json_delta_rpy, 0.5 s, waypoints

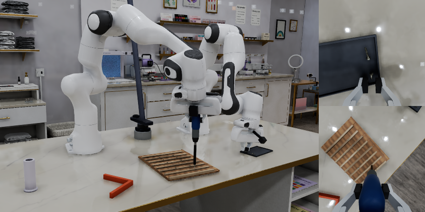R 576 -89 229, -22 27 -94, 76 65 0, 34. L 500 303 22, 0 -16 -99, -1 -99 16, 12. Camera 1574 -923 509, -82 54 -17, 55 84 1

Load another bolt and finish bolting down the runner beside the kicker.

{"right": {"position": {"x": -0.2, "y": 0.5, "z": 1.0}, "grip": 0.00}, "left": {"position": {"x": -0.1, "y": -0.5, "z": -2.3}, "rotation": {"roll": -0.1, "pitch": 0.0, "yaw": 0.0}, "grip": 0.12}}
